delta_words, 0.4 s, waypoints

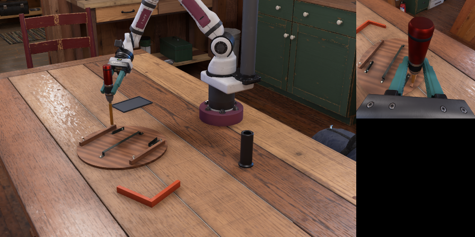R -257 584 1534, -29 53 -80, -94 0 35, 30. Camera 1509, -1 41 91, 100 2 0

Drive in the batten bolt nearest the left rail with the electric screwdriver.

R down 3 tipaway 0 close 30
